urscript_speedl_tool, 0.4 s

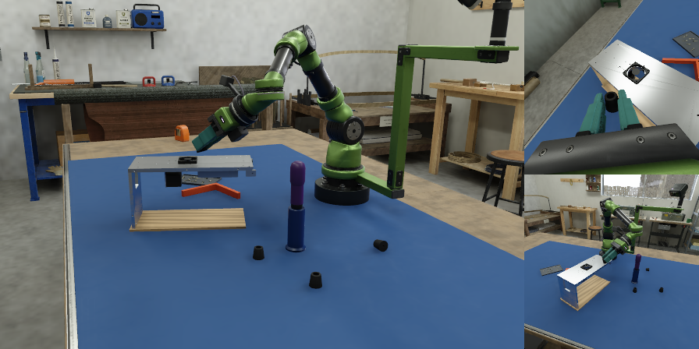R -139 238 1114, -72 61 34, 48 8 87, 24. Camera 473, 0 27 96, 100 -1 0

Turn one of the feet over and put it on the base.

speedl(in_tool([0.110, -0.056, 0.208, 0.07, 0.53, -0.18]), a=5)
rq_move(209)
